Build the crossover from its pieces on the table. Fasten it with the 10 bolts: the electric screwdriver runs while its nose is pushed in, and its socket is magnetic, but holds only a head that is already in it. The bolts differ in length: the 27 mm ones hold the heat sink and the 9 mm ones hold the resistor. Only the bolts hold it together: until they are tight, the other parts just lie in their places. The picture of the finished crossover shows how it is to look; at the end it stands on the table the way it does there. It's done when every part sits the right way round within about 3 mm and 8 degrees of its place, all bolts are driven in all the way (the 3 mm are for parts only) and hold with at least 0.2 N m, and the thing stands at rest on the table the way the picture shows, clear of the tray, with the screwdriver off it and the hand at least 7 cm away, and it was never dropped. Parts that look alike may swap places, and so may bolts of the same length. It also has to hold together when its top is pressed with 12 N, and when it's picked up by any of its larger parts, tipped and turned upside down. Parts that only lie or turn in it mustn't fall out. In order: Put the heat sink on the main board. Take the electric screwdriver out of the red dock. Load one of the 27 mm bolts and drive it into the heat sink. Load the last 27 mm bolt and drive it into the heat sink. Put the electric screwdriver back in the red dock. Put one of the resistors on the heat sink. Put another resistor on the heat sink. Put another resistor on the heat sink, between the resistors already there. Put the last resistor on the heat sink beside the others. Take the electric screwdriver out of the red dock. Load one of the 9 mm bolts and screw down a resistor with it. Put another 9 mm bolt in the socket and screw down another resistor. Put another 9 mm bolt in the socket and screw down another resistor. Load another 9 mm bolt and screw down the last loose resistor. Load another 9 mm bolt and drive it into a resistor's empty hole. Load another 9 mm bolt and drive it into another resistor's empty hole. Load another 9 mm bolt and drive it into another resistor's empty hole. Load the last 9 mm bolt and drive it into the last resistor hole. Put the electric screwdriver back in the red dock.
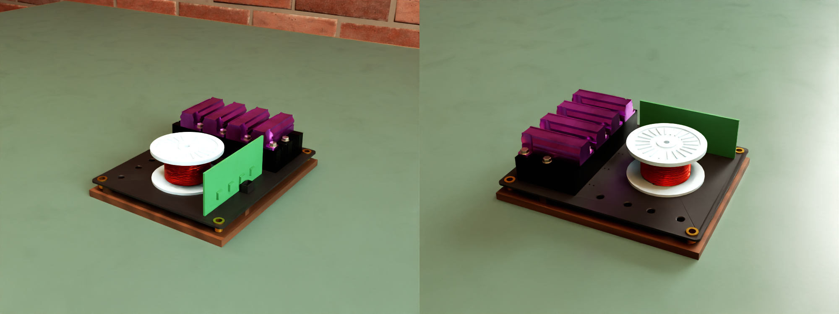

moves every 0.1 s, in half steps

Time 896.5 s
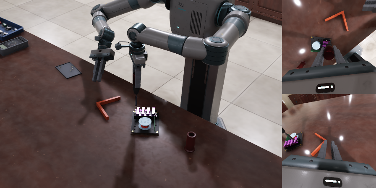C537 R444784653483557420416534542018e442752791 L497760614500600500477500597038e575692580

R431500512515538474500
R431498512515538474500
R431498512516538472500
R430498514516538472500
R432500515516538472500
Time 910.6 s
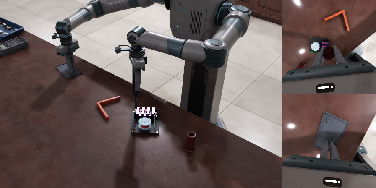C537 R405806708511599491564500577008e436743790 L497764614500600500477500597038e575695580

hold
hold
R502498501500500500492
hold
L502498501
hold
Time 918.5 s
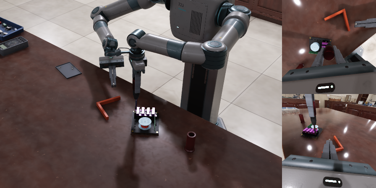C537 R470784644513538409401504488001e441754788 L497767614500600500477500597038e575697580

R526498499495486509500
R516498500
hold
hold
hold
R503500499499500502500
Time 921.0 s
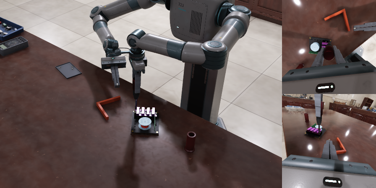C537 R473785644517537409402499481001e440754788 L497767614500600500476500597038e575697580

L503492499499488502500
L504462500
L504434500
R502496501 L502424501
L502434501
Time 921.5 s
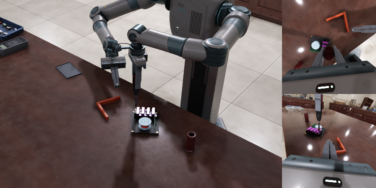C537 R473785644517537409402500481001e440754788 L497759614499600499471500596038e575693580

L502460501
hold
hold
hold
hold
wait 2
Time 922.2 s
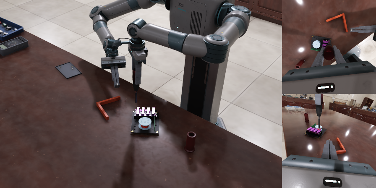C537 R473784644517537409402500481001e440753788 L497755614500600499471500596038e575690580

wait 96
L502496501
L498494508
L490490517
L479482534
L467476550
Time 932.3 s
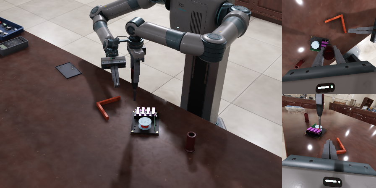C537 R473784644517537409402499481001e440753788 L495753618500600499471500596038e573689581

L455468564
L448464576
L441462584502500501500
L442462587
L445468581
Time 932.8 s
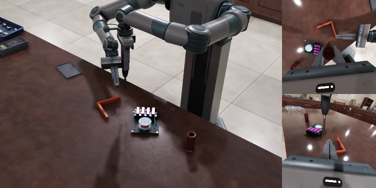C537 R473785644517537409402500481001e440753788 L482747634500600500471500596038e558685591

L452474574
L461486556
L473494540
L485502522
L495504509
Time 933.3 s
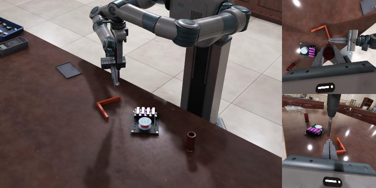C537 R473784644517537409402500481001e440753787 L475745644500600500471500596038e548683600

L501504503
hold
hold
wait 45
L504496500500498500500
L504496500500494500500
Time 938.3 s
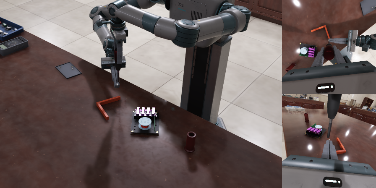C537 R473784644517537409402500481001e440753788 L475746644500600500471500596038e548684600

L504496500500486500500
L503496502500478500500
L503496502500470500500
L503496502500464500500
L503496502500460500500
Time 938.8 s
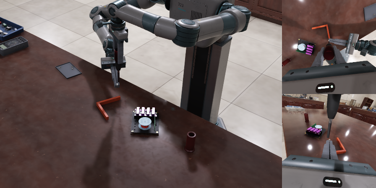C537 R473784644517537409402500481001e440753788 L475746644500600500455500590038e548683600

L503496502500458500500
L503496502500460500500
L503496502500462500500
L503496499500470500500
L503496499500478500500
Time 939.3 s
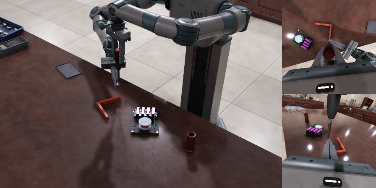C537 R473784644517537409402500481001e440753788 L475746645500600500432500573038e548682600

L503496499500488500500
hold
hold
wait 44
R506496501
R508494502500498500500
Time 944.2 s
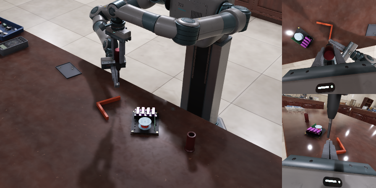C537 R473784644517537409402500481001e440753788 L475746644500600500428500569038e548682600

R511490504500496500500
R512488507500494500500
R512486507500494500500
R509488505
R505490503
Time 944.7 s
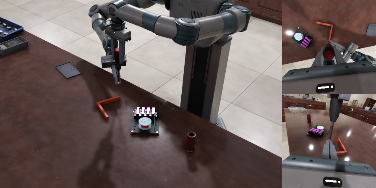C537 R475782645520537409402500478001e439751788 L475746644500600500428500569038e548682600

R503490502
hold
R502492501
hold
R502494501
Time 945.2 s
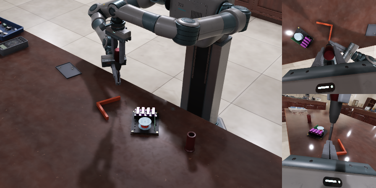C537 R475781645520537409402500478001e438750788 L475746644500600501428499569038e548682600

R504496500
R504500500
hold
hold
hold
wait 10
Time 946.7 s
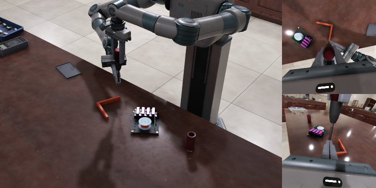C537 R475781645520537409402500478001e439750788 L475746644500600501428500569038e548682600

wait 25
R502500501500500500516
hold
hold
R504498500 L503496502
hold
hold
R503498504 L504494497
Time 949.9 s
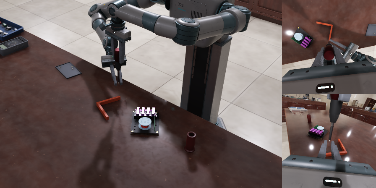C537 R475782645520537409402500478017e439750788 L475746645500600500428500569038e548682600

R501498510 L506494494
R496496519 L512492484
R490496526501504498500 L522494469
R480494532503510495500 L539498451
R468496532504516489500 L561504436
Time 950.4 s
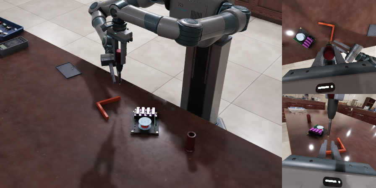C537 R473782649519537409402501480017e439748792 L478746640500600500428500569038e552682597

R457496527507524483500 L582512427
R446498518508530477500 L595516421
R440498512510534474500 L602518417e603510432
R438500509510536474500 L606518417
R438502509512538475500 L608520418
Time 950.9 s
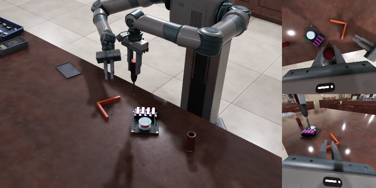C537 R461781653506541409402518501017e442748798 L497749623499600500428499569038e572684582

R437504510512538475500 L605522419
R437502510513538473500 L600524421
R437500510511538472500 L592526426
R438500509510536474500 L578528438
R438500509510536474500 L558526454
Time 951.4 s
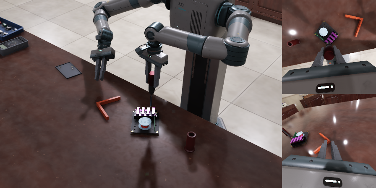C537 R447782655491549413412536530017e444751798 L517755607499600500428499569038e596689573

R440500510512536475500 L538524473
R439500511513538473500 L519518487
R440500512512538475500 L506510497
R440500512512538475500 L502502501
R442500513512538475500
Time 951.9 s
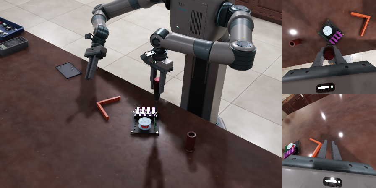C537 R434783657479560423432548555017e443753794 L521760603500600500428500569038e600692571

R442500513510536474500
R444502514513536473500
R447502516513536473500
R452502521513538473500
R460504530512538475500
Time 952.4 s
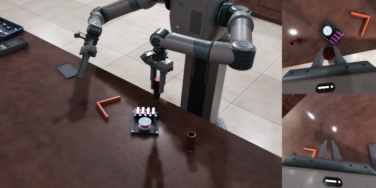C537 R421784660473571435460553575017e441754787 L521760603500600500428500569038e600692571

R468508541512538475500
R477510549512536475500
R482512556512536475500
R484510560510536474500
R485510563510538474500
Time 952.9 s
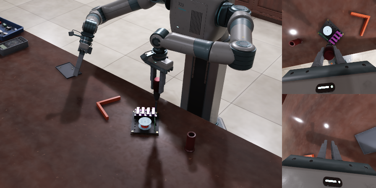C537 R415786670472581449492551586017e440752787 L521760603500600500428500569038e600692571

R485510563511538472500
R488510562513536473500
R486510561513536473500
R489510560513536473500
R489510560513536473500
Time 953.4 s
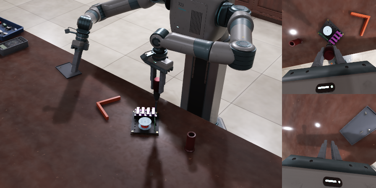C537 R412789683478590464526542587017e439749790 L521760603500600500428500569038e601692571

R489510560513536473500
R489510560512536475500
R489508560512538475500
R490510563513538473500
R490510563513536473500
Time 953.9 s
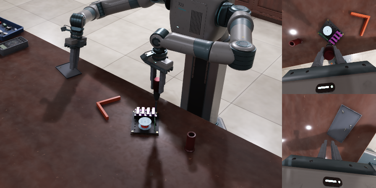C537 R409792696488597477556526579017e438746792 L521760603500600500428500569038e601692571

R490512563513536473500
R491512561512536475500
R491512557512536475500
R493516549510532478500e502504501
R495522538508524482500
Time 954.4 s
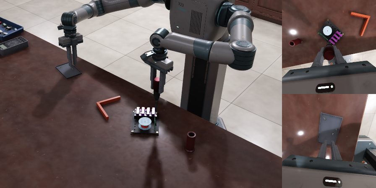C537 R406795709503599486578506562017e438743795 L521760603500600500428500569038e601692571

R498530529505518487500
R500534516
R502532508
R501524503
R502514501
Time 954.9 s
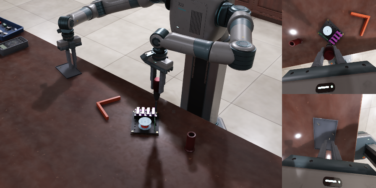C537 R406802712508599488583500556017e440745795 L521760603500600500428500569038e601692571

hold
R502500501500500500500
hold
hold
hold
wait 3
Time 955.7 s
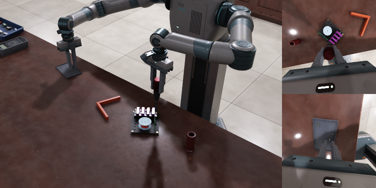C537 R405803712508599488583500556017e440746795 L521760603500600500428500569038e601692571

hold
hold
hold
hold
hold
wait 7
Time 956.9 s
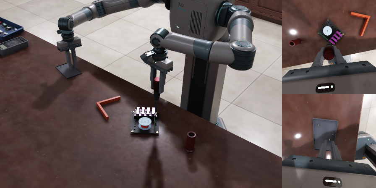C537 R405803712508599488583500556017e440746795 L521760603500600500428500569038e601692571

hold
hold
hold
hold
hold
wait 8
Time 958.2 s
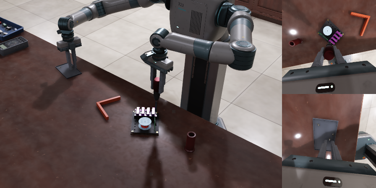C537 R405803712508599488583500556017e440746795 L521760603500600500428500569038e601692571

hold
hold
hold
hold
hold
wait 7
